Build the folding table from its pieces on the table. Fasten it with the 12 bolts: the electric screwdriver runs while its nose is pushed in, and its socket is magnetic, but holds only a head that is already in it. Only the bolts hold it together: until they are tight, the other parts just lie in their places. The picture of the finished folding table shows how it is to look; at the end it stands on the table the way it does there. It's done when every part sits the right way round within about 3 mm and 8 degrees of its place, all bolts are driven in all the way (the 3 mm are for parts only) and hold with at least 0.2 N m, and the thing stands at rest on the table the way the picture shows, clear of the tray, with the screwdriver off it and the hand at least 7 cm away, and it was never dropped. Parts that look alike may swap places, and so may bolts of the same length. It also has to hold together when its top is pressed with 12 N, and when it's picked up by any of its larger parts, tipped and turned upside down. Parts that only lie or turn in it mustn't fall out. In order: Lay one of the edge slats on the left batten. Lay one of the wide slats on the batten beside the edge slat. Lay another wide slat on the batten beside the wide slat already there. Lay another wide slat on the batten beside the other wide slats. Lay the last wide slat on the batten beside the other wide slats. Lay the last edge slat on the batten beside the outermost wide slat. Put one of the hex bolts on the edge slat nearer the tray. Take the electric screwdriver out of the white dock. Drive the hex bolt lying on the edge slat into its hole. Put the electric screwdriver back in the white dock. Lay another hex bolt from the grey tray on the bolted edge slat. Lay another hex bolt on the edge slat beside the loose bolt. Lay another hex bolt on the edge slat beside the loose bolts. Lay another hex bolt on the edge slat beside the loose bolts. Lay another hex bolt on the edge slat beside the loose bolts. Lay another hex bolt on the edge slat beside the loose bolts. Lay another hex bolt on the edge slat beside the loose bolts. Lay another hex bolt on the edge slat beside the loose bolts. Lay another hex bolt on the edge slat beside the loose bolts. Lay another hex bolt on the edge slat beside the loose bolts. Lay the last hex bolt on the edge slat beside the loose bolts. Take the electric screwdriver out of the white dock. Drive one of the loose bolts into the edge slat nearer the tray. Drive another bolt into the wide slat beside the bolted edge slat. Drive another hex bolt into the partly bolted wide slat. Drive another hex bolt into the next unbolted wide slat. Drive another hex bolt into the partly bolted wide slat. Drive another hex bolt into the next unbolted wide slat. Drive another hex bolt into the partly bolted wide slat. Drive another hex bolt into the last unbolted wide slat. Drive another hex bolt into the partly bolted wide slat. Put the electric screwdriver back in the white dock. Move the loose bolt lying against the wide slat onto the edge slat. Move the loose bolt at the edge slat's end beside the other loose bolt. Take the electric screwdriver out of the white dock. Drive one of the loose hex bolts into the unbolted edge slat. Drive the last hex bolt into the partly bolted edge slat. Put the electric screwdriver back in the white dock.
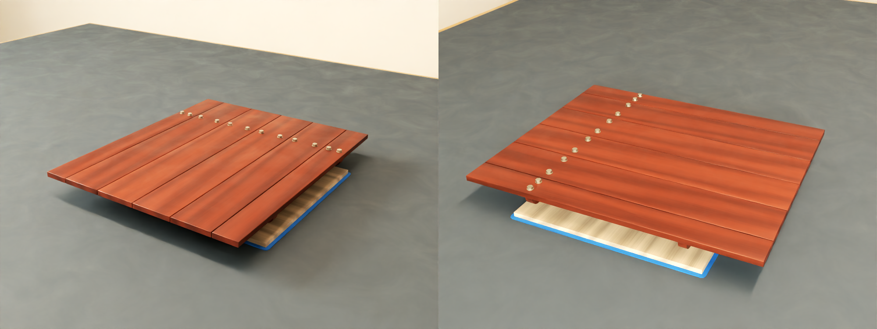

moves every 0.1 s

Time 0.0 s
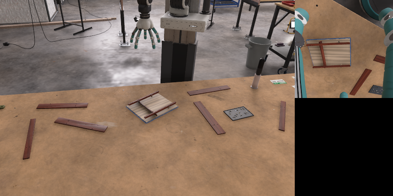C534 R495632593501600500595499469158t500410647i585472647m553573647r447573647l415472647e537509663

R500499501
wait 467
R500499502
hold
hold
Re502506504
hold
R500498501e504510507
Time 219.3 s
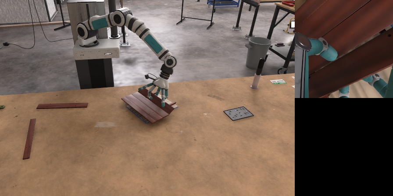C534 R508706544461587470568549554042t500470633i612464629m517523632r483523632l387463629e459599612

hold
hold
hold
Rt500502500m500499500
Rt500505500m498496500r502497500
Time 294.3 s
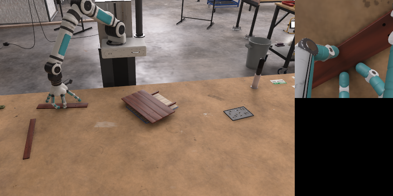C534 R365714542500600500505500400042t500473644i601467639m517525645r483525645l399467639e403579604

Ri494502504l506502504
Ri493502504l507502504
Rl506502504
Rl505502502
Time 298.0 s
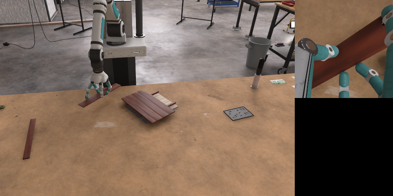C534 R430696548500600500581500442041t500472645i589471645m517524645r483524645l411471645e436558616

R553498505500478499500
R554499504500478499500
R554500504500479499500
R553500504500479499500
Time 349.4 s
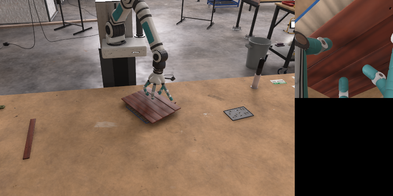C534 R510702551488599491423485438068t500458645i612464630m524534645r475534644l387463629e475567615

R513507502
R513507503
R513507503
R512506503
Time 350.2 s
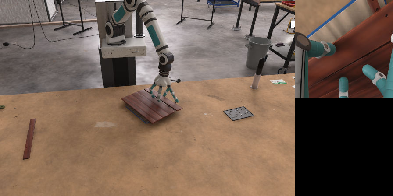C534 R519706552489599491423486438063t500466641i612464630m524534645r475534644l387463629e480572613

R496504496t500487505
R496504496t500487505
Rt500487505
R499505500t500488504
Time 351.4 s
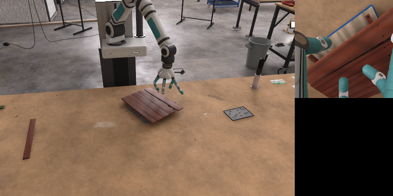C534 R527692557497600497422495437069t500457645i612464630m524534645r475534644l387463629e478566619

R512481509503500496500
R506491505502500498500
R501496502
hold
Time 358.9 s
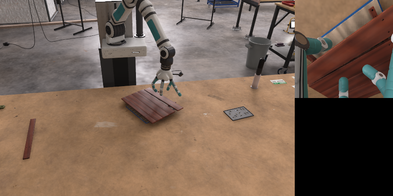C534 R521699556492599493423489438068t500458645i612464630m524534645r475534644l387463629e478567618

R489519497497500503500
R495517499
R497511500
R497506499
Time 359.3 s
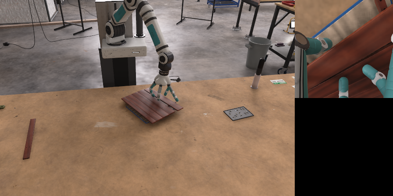C534 R519706555489599491423485438068t500458645i612464630m524534645r475534644l387463629e480571615

R496501498
R496499498
R496498498
R496499498
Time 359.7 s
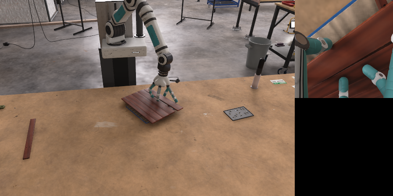C534 R517707554489599490423485438068t500457645i612464630m524534645r475534644l387463629e480571614

R496499497
R496499498
R499498500
R502497503
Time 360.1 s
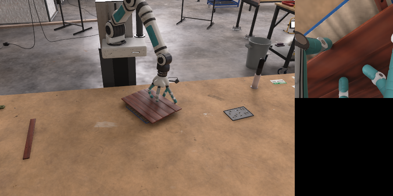C534 R516707553489599491423485438069t500457645i612464630m524534645r475534644l387463629e480571614

R502492501
R500487498
R498488491
R496493485
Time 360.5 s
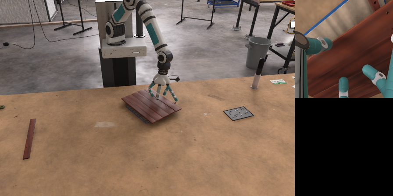C534 R517703552489599490423485438068t500457645i612464630m524534645r475534644l387463629e479570615

R496496481
R496497481
R500497481
R505497480
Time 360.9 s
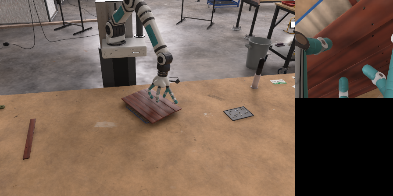C534 R516702543489599491423486438068t500457645i612464630m524534645r475534644l387463629e478572611

R513497475
R522497469
R529498464
R532498461
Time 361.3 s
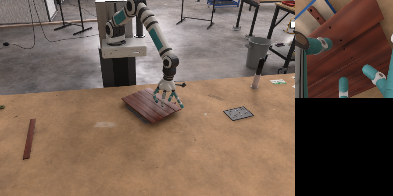C534 R525702530489599491423486438068t500457645i612464630m524534645r475534644l387463629e483582604

R532498461
R530499464
R523501472499500500500
R514503481
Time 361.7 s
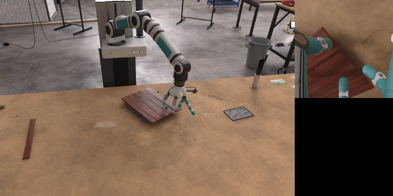C534 R538702515488599491423485438068t500457645i612464630m524534645r475534644l387463629e489601597

R506506490
R500510497
R497510502
R496506503
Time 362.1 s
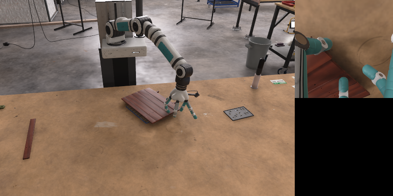C534 R539706513488599491423485438068t500457645i612464630m524534645r475534644l387463629e490606595

R496502503
R495501504
R496500504
R496499504
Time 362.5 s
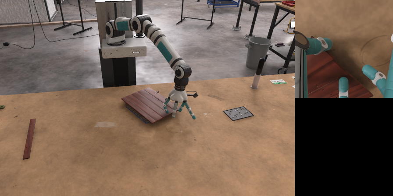C534 R538707514489599490423485438068t500457645i612464630m524534645r475534644l387463629e490604596

R497498504
hold
R500497500
R501495498
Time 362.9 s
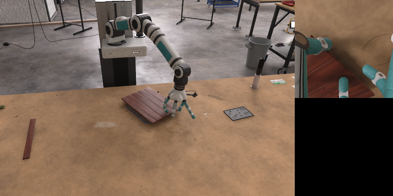C534 R538707514489599490423485438068t500457645i612464630m524534645r475534644l387463629e489603596

R502491497
R501488498
R500486502
R498486508500500499500
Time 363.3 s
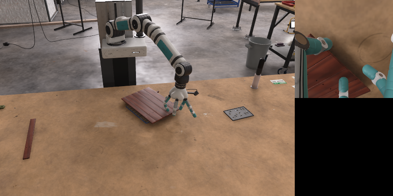C534 R538703514489599490423485438068t500457645i612464630m524534645r475534644l387463629e489603596

R496487521501500498500
R493487534502500497500
R492485543503500497500
R492483547503500497500
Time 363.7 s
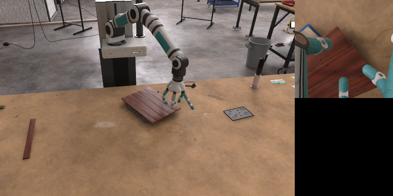C534 R536698526492599493423489438068t500457645i612464630m524534645r475534644l387463629e486588603

R492483549504500496500
R490484550504500496500
R488485549504500496500
R488486547504500497500
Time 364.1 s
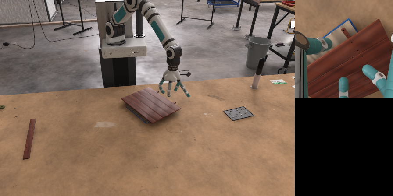C534 R533691547498600497422496437068t500457645i612464630m524534645r475534644l387463629e480571614

R491488538503501498500
R494492527502501498500
R497495515
hold
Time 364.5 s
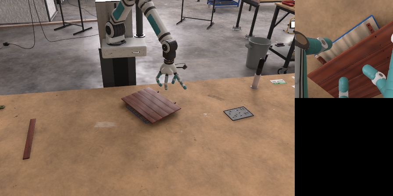C534 R530688559501600499422500438068t500457645i612464630m524534645r475534644l387463629e476564621

R499499501
hold
hold
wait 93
B500499500
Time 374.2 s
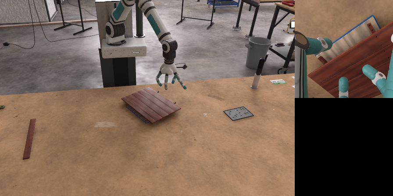C534 R530688559501600500422500438068t500457645i612464630m524534645r475534644l387463629e476564621

B500493500
B500481500
B500467500
B500454500
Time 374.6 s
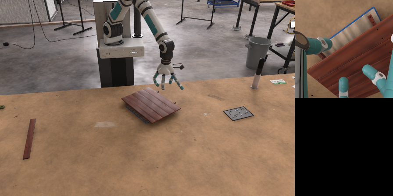C534 R523688558500600500422500438068t500457645i612464630m524534645r475534644l387463629e469564620

B500445500
B500439500
B500437500
B500439500
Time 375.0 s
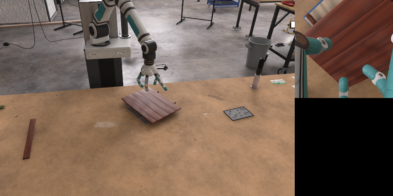C534 R498688555501600500422500438068t500457645i612464630m524534645r475534644l387463629e444564617

B500443499
B500450499
B500461500
B500474500
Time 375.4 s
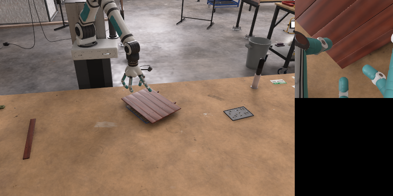C534 R476688551501600500422501438068t500457645i612464630m524534645r475534644l387463629e423564614

B500488500
hold
hold
hold
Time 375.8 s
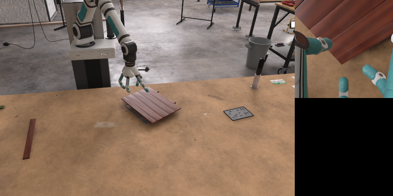C534 R474688551501600500422500438068t500457645i612464630m524534645r475534644l387463629e420564613

hold
hold
hold
hold
hold
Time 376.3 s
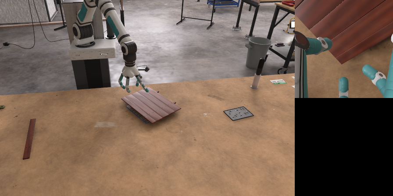C534 R474688551501600500422500438068t500457645i612464630m524534645r475534644l387463629e420564613

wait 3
Rt500497501m502503501r498503501
Rt500483505m510513505r490514505
Rt500469505m517523505r482525505
Rt500461501m523531501r477533501
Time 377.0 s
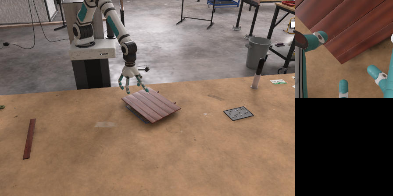C534 R474688551501600500422500438102t500440650i612464630m534547650r465547649l387463629e420564613

Rt500472497m518524497r482526497
Rt500483496m512516496
hold
Rm502503499
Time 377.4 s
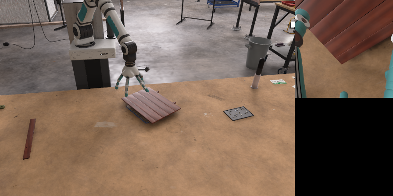C534 R474688551501600500422500438158t500410647i612464630m552572647r448572647l387463629e420564613

Rt500499500
Rt500501500
Rt500502500i501500499r500499500
R494499498t500505500m498497500r502497500
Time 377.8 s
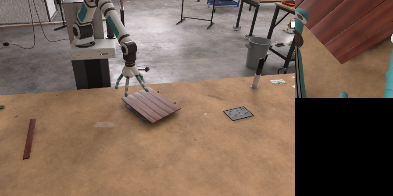C534 R474688551501600500422500438158t500411646i612464630m553572647r448572647l387463629e420564613

R487500494500501500500t500506500m497495500r503496500
R477500487500502500500t500508500m495494500r504494500
R468501481500503500500m497496500r503496500
R460502476500504500500t500505500m497496500r503495500
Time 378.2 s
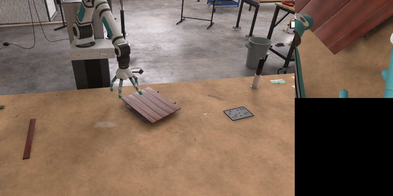C534 R463688544501600500420501441145t500420647i611464631m548566647r452565647l387463629e417564611

R457503474500504500500t500506500m496494500r504494500
R455502473500504500500t500508500m495492500r506493500
R454501473499504500500t500508500m494491500r506492500
R453501474499504500500t500507500m493491500r507491500
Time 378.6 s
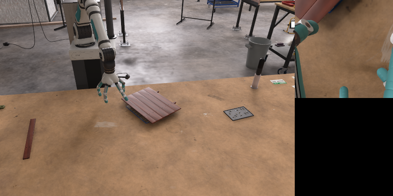C534 R444690532501600500416501446124t500429647i611464631m541556647r459557647l387463629e409564605

R454502475500504500500t500506500m493491500r506491500
R455502475500504501500t500506500m493491500r506491500
R456502475500504501500t500506500m494491500r506491500
R456502475499504500500t500507500m493491500r507491500
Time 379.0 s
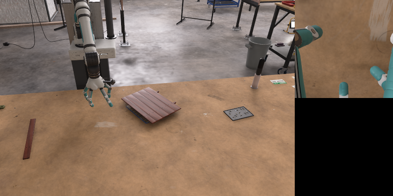C534 R425691521501600500413501451101t500437647i611464631m533545647r467546647l387463629e402566600

R455504476499504500500t500508500m493491500r507491500
R454503475499504501500t500508500m493491500r507491500
R453502473500504501500t500509500m493491500r507490500
R453501472500504500500t500509500m493490500r507490500
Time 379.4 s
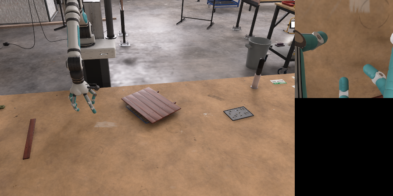C534 R406692509501600500410501456075t500448647i611464631m525534647r475534647l387463629e394571593

R453502473500504500500t500510500m494491500r507491500
R455501473499504500500t500511500m497495500r503495500
R457501473499504500500t500511500m498497500r503497500
R456502474500504501500t500511500
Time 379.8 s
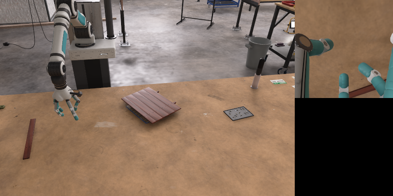C534 R387693497501600500408501461055t500461647i611464631m520528647r480528647l387463629e386578586

R455503474500504501500t500502499i501499499m497496499r503496499l501500501
R454502474499504500500t500504498i499500501m496494498r504494498l503501503
R454502473499504500500t500502500i502499498m500500499r499500500l500501500
R455503474499504500500m501502500r498502500l499500499
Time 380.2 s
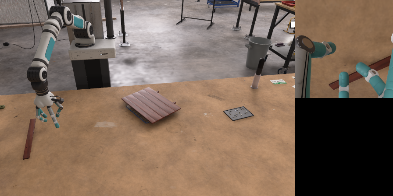C534 R368695486501600500406501467047t500466646i612464630m518525646r482525646l389464631e377588579

R456503475500504500500t500501501m502503501
R460507477500504501500l497499497
R466514480499503501500
R478519487499502500500
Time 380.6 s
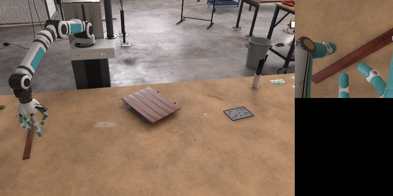C534 R352700476501600500404501471050t500467646i613463629m519527647r480527646l389464631e370605573

R489520495
R498514499
R500505501
R501500501
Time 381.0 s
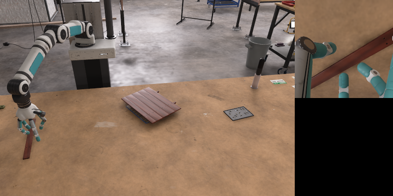C534 R351705475501600500404501472050t500467646i613463629m519527647r480527646l389464631e368611571

hold
hold
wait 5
R498500501
R493503499
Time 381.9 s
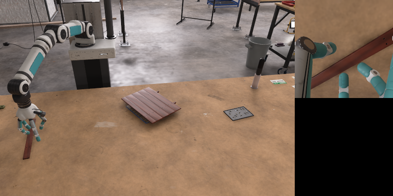C534 R351705475501600499404501472050t500467646i613463629m519527647r480527646l389464631e368611571

R486506497
R480510495500500501500
R480513495
R487515497500499500500
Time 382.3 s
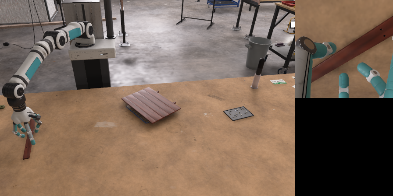C534 R343709473500600500404500472050t500467646i613463629m519527647r480527646l389464631e365622570

R494514499
R498511501
R500507502
hold
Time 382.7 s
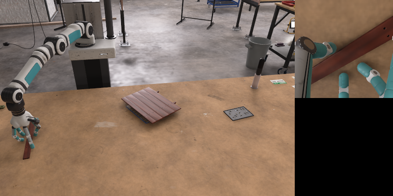C534 R342715472501600500404501471050t500467646i613463629m519527647r480527646l389464631e364629569

hold
hold
Rt500503500m498498500r501498500l499499498
Rt500506500m496495500r503496500
